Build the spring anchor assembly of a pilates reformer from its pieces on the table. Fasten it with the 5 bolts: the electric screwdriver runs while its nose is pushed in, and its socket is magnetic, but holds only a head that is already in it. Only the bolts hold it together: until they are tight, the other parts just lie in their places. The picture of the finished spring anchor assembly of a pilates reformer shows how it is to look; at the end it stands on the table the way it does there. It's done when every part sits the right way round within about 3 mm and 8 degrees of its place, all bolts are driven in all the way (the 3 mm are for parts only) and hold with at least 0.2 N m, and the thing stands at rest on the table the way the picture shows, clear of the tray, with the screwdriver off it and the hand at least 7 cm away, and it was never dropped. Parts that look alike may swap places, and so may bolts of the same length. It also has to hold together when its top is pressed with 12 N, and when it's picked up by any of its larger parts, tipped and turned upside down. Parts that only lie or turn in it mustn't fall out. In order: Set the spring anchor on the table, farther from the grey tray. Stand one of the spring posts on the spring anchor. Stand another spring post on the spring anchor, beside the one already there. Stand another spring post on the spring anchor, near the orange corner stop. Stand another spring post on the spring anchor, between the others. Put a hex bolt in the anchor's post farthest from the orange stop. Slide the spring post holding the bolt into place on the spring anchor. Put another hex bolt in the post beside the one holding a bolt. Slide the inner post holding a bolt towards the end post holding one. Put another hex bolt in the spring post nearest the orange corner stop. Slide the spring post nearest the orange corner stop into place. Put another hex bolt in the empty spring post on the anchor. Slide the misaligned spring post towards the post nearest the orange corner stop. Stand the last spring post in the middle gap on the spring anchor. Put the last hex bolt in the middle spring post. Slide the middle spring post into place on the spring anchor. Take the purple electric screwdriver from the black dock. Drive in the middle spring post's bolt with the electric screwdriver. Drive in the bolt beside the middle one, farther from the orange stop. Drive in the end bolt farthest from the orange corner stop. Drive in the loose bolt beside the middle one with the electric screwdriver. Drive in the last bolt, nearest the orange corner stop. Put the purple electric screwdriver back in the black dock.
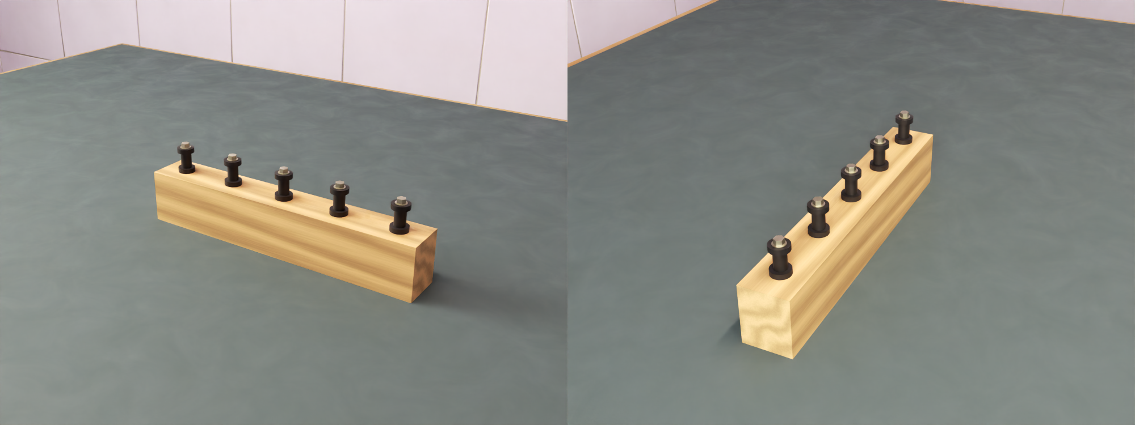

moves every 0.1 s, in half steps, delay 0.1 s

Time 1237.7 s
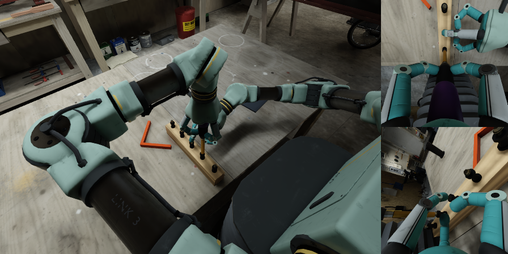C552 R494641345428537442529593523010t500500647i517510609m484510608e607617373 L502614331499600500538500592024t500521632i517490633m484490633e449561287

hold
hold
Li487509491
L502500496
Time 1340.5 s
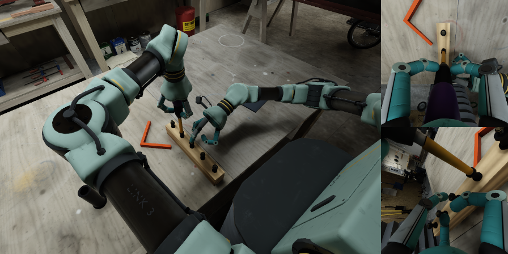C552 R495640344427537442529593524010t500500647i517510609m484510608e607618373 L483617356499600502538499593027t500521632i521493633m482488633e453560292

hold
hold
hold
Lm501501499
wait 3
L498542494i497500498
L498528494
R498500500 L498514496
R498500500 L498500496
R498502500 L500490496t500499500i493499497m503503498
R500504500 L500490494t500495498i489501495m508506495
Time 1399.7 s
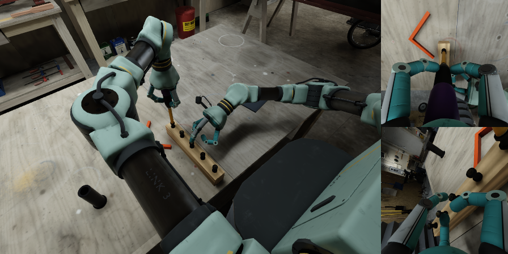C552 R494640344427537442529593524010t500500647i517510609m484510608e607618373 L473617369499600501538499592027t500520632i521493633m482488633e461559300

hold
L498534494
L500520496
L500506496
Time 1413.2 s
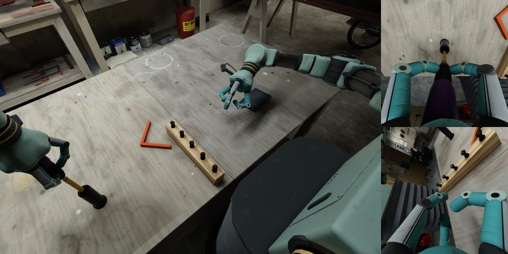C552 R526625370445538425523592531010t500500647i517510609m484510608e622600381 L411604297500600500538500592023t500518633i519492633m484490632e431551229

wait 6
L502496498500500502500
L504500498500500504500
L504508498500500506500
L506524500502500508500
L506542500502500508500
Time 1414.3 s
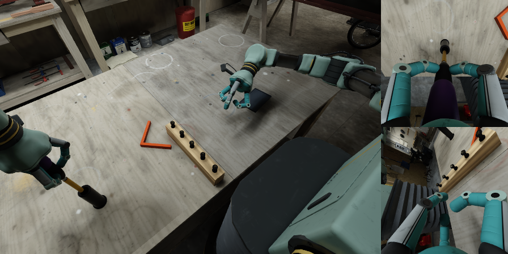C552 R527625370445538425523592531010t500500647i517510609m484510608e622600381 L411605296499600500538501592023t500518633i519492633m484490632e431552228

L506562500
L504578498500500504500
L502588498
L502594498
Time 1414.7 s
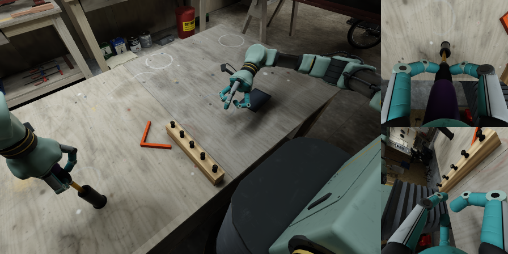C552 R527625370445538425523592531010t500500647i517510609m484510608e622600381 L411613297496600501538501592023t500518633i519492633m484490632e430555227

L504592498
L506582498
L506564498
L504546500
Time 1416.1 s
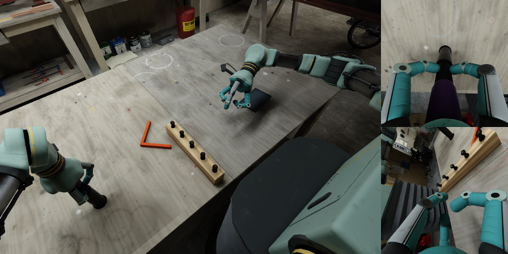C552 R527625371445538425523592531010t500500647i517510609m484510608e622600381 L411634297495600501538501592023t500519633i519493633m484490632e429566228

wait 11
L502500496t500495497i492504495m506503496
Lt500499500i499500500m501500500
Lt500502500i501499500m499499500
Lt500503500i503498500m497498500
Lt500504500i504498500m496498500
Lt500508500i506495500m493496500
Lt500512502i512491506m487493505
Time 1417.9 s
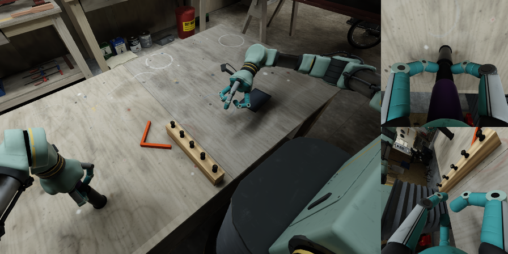C552 R527625370445538425523592531010t500500647i517510609m484510608e622600381 L411635296495600501538501592028t500522633i522491633m482489632e429566227

Lt500514506i510491506m487493507
Lt500510506
hold
hold
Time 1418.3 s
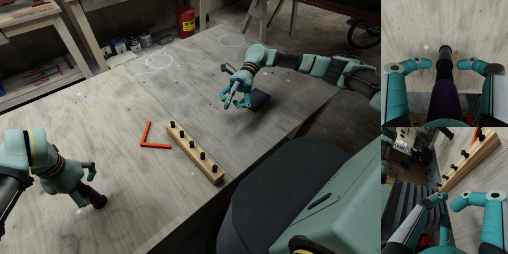C552 R527625370445538425523592531010t500500647i517510609m484510608e622600381 L411635296495600501538501592057t500536638i532483639m469482639e429566227

Lt500503502i500499501
Lt500501500
Lt500500499
Lt500499499
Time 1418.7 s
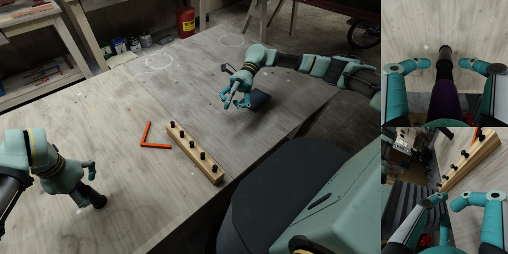C552 R527625370445538425523592531010t500500647i517510609m484510608e622600381 L411635297495600501538501592060t500539641i533481640m468481639e429566228

hold
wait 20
L502490498
L502478498
L502456496
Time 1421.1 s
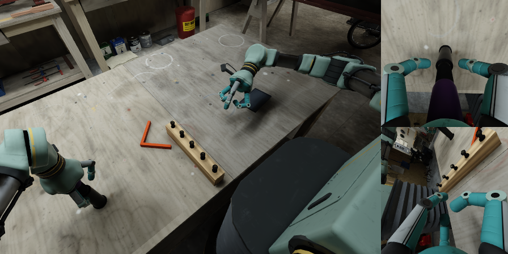C552 R527625370445538425523592531010t500500647i517510609m484510608e622600381 L411634297495600501538501592060t500538640i533481640m468481639e429566228

L502430494
L504406494
L504390496
L504384498
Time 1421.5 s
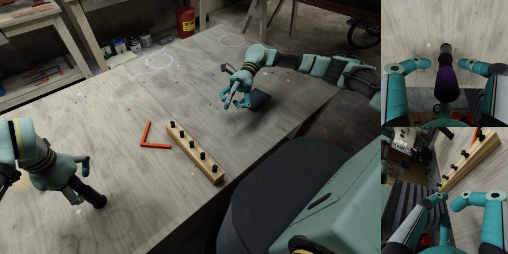C552 R527625370445538425523592531010t500500647i517510609m484510608e622600381 L411622296495600501538501592060t500538640i533481640m468481639e430560226

L504384500
L502400502
L502422502
L502448502
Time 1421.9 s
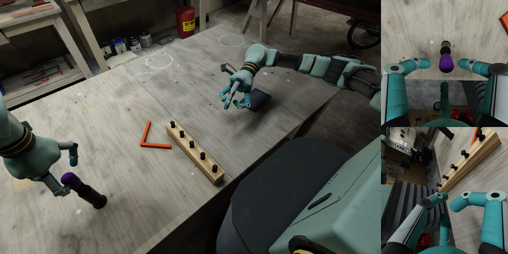C552 R527625370445538425523592531010t500500647i517510609m484510608e622600381 L411608296495600501538501592060t500538640i533481640m468481639e430554227

hold
hold
L502494498
hold
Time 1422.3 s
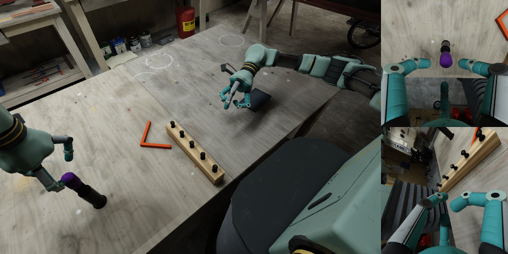C552 R527625371445538425523592531010t500500647i517510609m484510608e622600381 L411604296495600501538501592060t500538640i533481640m468481639e431551227

hold
hold
hold
hold
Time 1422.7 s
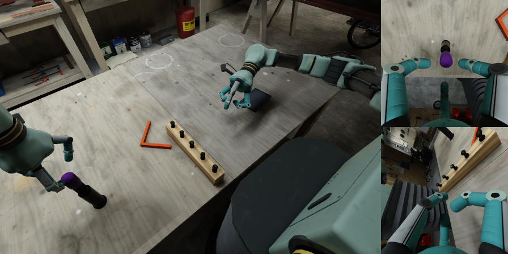C552 R527625370445538425523592531010t500500647i517510609m484510608e622600381 L411604296495600501538501592060t500538640i533481640m468481639e431551227

hold
hold
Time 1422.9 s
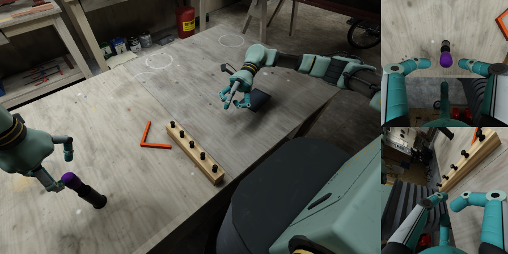C552 R527625370445538425523592531010t500500647i517510609m484510608e622600381 L411604296495600501538501592060t500538640i533481640m468481639e431551227

hold
hold
hold
hold
hold
R502498498
done
